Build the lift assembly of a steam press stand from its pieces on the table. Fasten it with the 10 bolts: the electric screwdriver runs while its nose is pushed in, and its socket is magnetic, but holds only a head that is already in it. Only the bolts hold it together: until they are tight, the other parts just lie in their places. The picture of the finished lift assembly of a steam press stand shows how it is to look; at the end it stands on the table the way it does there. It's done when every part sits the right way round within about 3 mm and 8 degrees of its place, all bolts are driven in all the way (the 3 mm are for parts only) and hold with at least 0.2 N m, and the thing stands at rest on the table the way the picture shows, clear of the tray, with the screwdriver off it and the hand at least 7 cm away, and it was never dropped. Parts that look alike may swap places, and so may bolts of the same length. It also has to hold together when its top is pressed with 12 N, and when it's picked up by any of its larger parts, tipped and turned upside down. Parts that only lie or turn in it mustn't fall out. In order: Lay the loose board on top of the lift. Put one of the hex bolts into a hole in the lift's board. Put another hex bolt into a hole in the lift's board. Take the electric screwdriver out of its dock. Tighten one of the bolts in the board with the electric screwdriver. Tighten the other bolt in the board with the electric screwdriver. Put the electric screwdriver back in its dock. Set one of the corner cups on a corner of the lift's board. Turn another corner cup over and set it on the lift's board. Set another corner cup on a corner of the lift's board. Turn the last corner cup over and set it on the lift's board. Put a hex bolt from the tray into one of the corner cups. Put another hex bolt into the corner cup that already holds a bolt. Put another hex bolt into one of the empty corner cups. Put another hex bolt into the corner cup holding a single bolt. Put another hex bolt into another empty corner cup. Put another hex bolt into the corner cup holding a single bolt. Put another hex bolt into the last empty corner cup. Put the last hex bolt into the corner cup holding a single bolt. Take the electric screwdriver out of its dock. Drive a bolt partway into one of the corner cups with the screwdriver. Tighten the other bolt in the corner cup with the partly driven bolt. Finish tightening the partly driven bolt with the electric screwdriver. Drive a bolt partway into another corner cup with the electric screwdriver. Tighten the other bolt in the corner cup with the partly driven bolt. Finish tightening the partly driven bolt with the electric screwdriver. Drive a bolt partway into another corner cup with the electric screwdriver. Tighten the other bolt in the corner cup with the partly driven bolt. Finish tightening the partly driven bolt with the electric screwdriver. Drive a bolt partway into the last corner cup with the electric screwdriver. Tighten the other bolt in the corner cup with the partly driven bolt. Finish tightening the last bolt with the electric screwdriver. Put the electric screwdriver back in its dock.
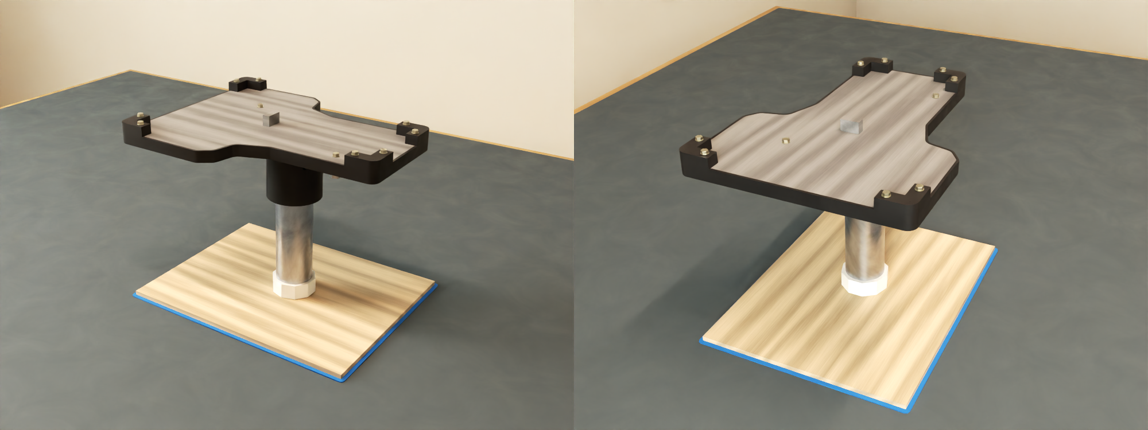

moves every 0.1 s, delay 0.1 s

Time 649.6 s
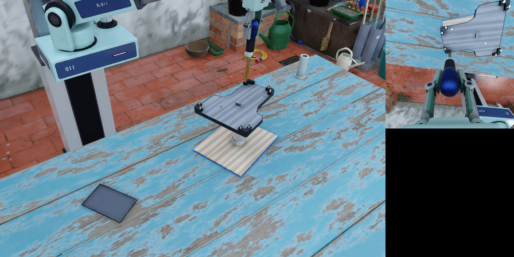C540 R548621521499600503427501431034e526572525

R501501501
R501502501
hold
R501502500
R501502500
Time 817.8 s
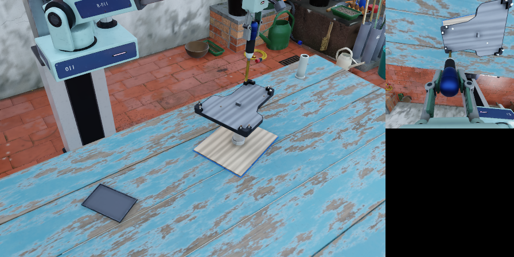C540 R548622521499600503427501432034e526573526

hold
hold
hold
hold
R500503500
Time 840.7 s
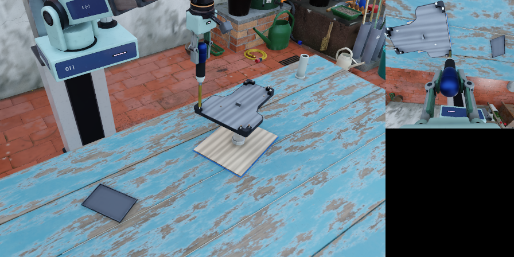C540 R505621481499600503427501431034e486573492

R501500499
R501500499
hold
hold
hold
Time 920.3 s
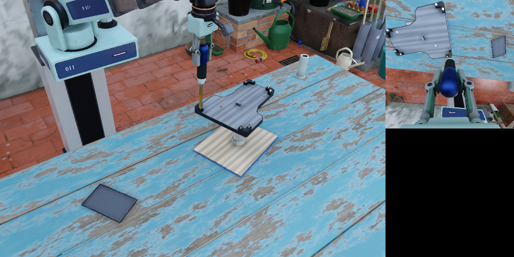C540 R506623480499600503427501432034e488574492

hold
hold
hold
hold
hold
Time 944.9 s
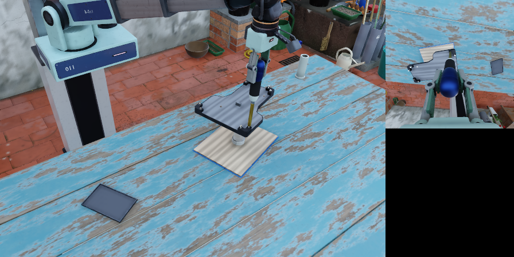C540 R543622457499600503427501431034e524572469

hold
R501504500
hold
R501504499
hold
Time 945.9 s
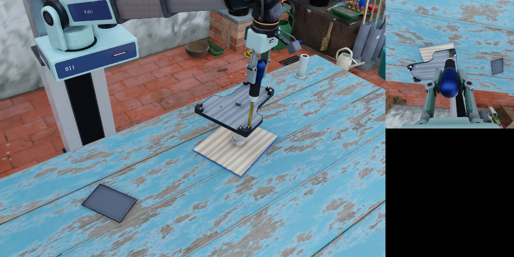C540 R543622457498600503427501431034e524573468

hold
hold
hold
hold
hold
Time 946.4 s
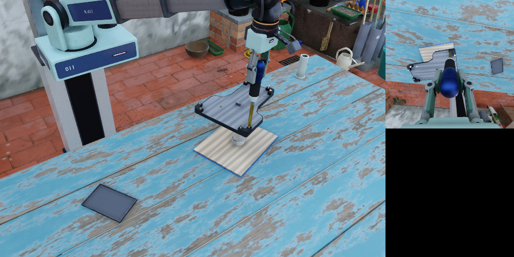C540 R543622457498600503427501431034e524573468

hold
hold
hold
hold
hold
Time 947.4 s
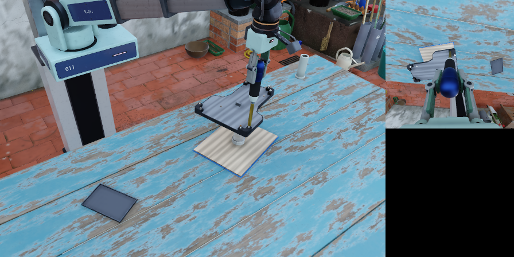C540 R543622457498600503427501431034e524573468

hold
R501503500
R501502500
R501501500
hold
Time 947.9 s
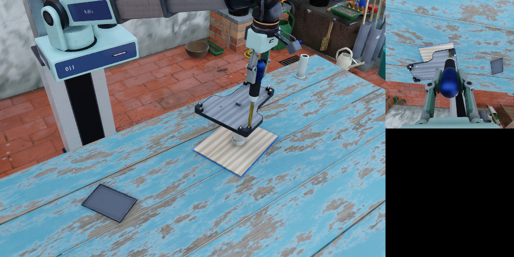C540 R543622457498600503427501431034e524572468

hold
R500501500
hold
R501501499
R501501499
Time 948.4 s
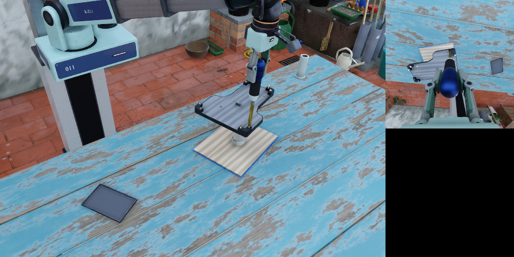C540 R543622457498600503427501431034e524572468

hold
R500500500
hold
R500499500
hold
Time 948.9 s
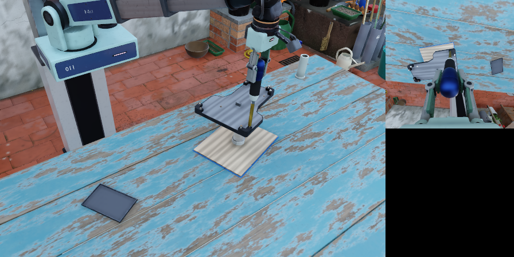C540 R543622457498600503427501431034e524572468

R500498500
hold
R500497500
R500497500
R500497500
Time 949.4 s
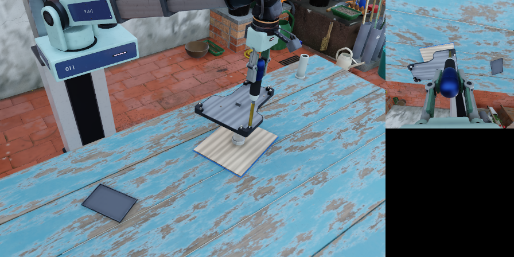C540 R543621457499600503427501431034e524571469

hold
hold
hold
hold
hold
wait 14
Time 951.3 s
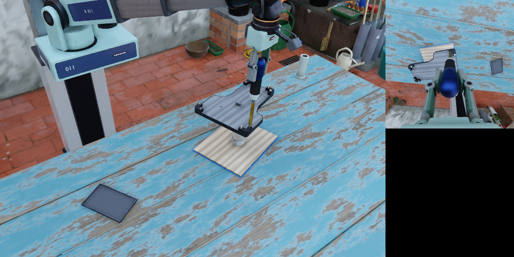C540 R543621457499600503427501431034e524571469

hold
hold
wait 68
R499499499
hold
hold
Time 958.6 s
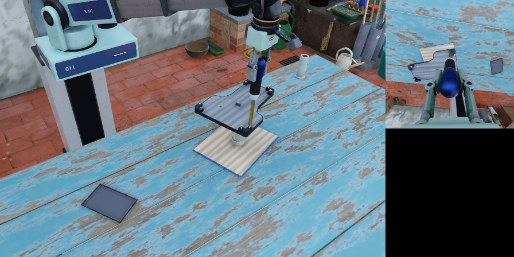C540 R543621456499600503427501431034e524571468

hold
hold
hold
hold
hold
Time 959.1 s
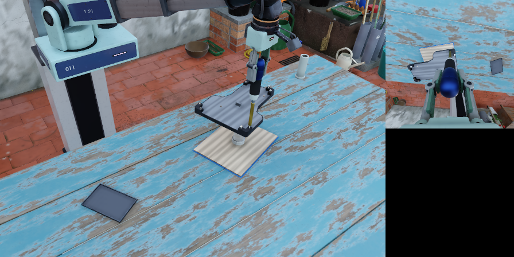C540 R543621456499600503427501431034e524571468

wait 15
R500500500
hold
R500500500
R500500500
R500501500
R500501500
R500501500
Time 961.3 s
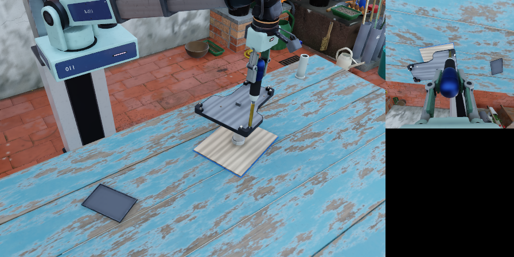C540 R543622456499600503427501431034e524571468

R500501500
hold
R500502500
hold
hold
hold
R500502500
R500503500
hold
hold
R499502500
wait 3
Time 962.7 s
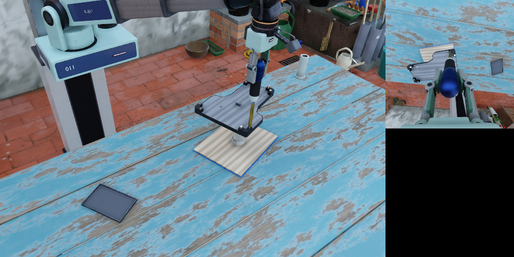C540 R543622456499600503427501431034e524572468

R500502499
R500503499
R501503499
hold
hold
R500503500
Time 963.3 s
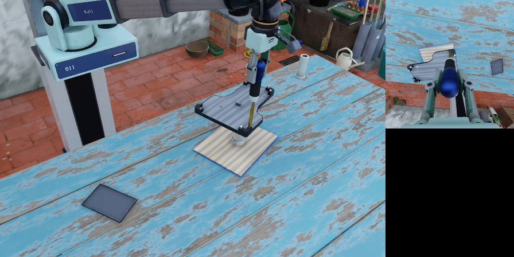C540 R543622456499600503427501431034e524572468

R500502501
R500503501
hold
hold
hold
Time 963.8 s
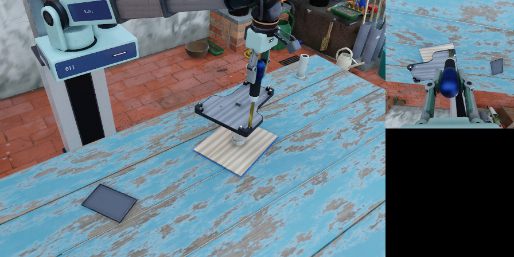C540 R543622456499600503427501431034e524572468

hold
hold
hold
hold
hold
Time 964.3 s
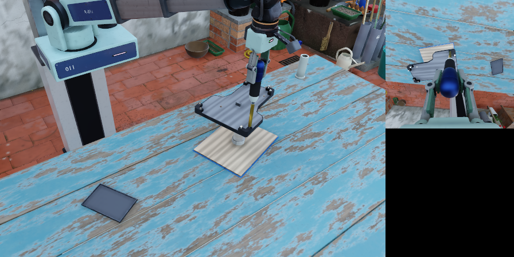C540 R543622456499600503427501431034e524572468

hold
hold
hold
hold
hold
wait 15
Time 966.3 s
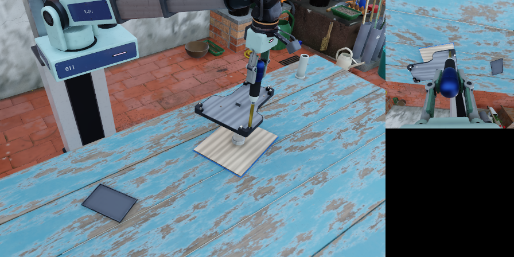C540 R543622456499600503427501431034e524572468

hold
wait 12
R501503499
hold
R500503500
hold
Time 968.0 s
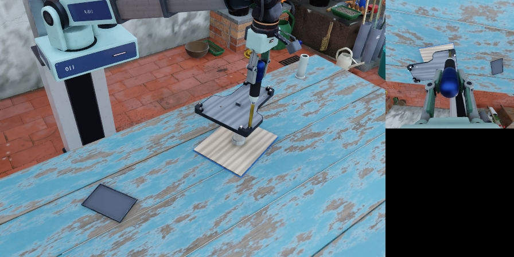C540 R543622456498600503427501431034e524572468

hold
hold
hold
R500503499
hold
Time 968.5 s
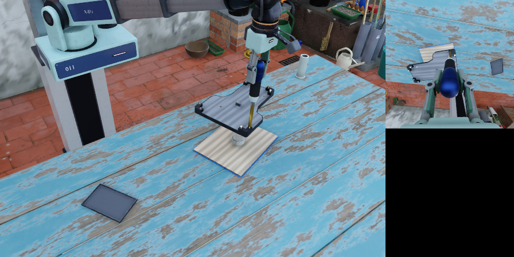C540 R543622456499600503427501431034e524573468

hold
hold
hold
hold
hold
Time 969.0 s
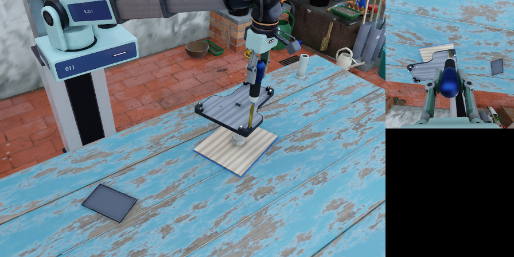C540 R543623456499600503427501431034e524573468

hold
hold
hold
hold
hold
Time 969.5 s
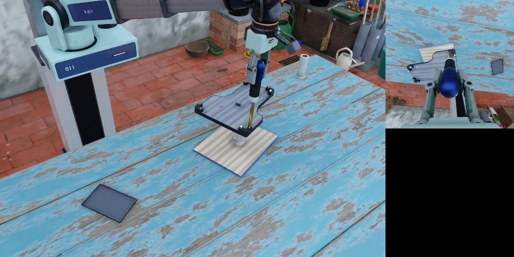C540 R543623456499600503427501431034e524573468

hold
hold
hold
hold
hold
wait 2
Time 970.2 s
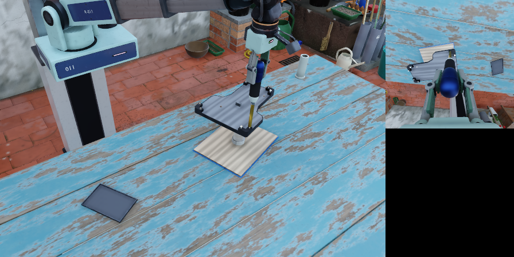C540 R543623456499600503427501431034e524573468

hold
hold
hold
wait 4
R501500500
R501497500
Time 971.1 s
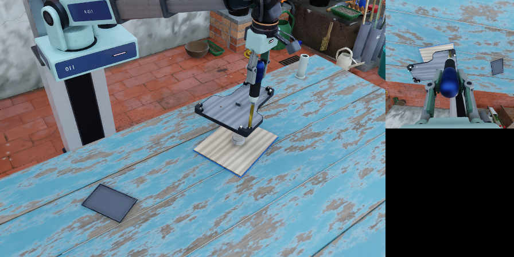C540 R543623456499600503427501431034e524573468

R500494500
R500492500
R499491500
R498493499
R495494497
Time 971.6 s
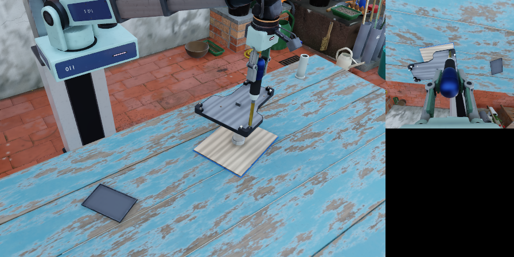C540 R543620456499600503427501431034e524571468

R491493496
R487494494
R487497493
R490499494
hold
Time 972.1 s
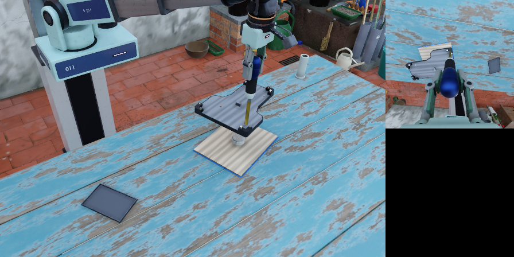C540 R539618454499600503427501431034e520569467

hold
hold
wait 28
R499500501
R499501502
R498502504
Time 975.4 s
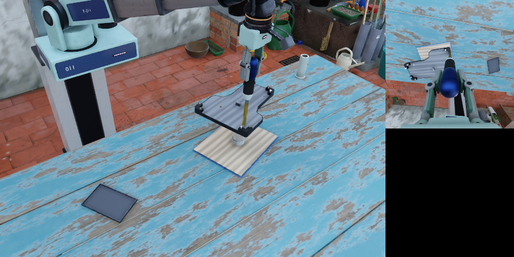C540 R538619454498600503427501431034e519569466

R497502504
R496502504
R497502502
R499502501
R500501501
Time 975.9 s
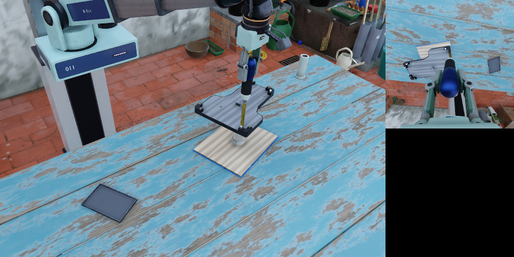C540 R537620455499600503427501431034e518570467

hold
hold
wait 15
R499499501
hold
hold
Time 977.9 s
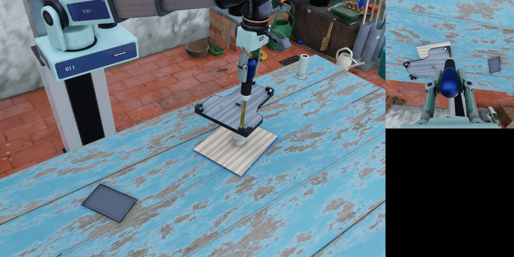C540 R537620455499600503427501431034e518571468

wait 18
R500500500
hold
hold
R500500501
R500501501
R500502501
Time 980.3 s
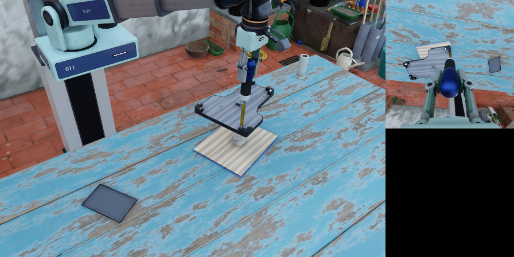C540 R536621456499600503427501431034e518571468

R500502500
R499502500
R500503500
hold
R499501500
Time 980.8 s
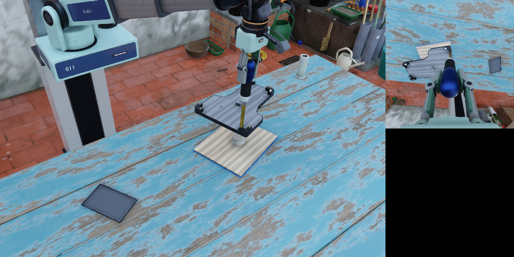C540 R536622456499600503427501431034e518572468

R500502500
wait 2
R499502500
hold
R500503499
hold
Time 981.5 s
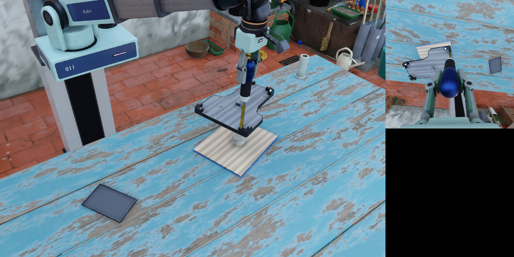C540 R536622456499600503427501431034e517572468

hold
hold
R500502501
hold
R500503501
R499503501
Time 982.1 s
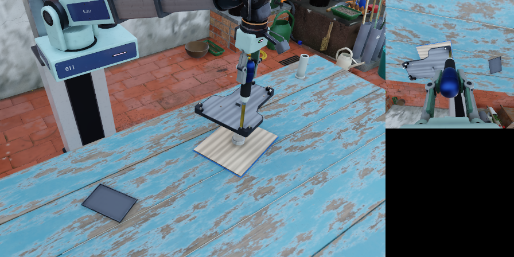C540 R536622456499600503427501431034e518572468

hold
R498503500
R498503499
R499503498
hold
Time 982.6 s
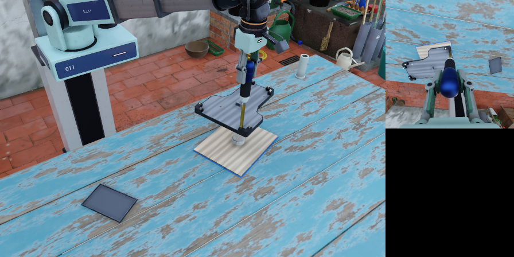C540 R536622456499600502427501431034e517573468

R501504499
hold
hold
R501503500
hold
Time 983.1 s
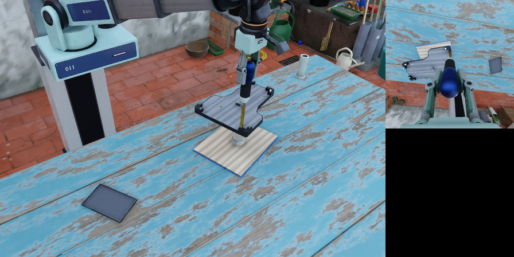C540 R536623456499600503427501431034e517573468

hold
R500503501
hold
hold
hold
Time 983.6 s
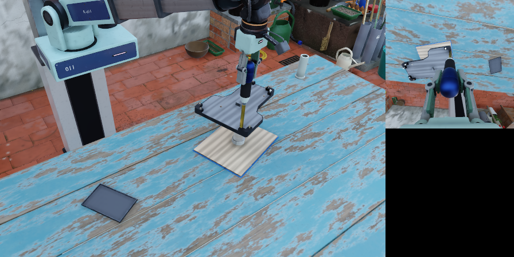C540 R536623456499600503427501431034e517573468

hold
hold
R499503501
hold
R500504500
